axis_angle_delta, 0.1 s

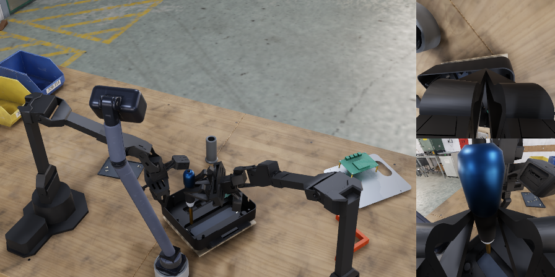R 159 16 199, -32 89 -33, 94 34 1, 29. L 158 103 101, 1 -24 -97, 69 70 -17, 0. Camera -810 -521 1282, 70 34 -63, 42 -91 -2

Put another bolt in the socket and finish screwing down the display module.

right position: 0.0 0.0 -0.3; gripper: 2.4
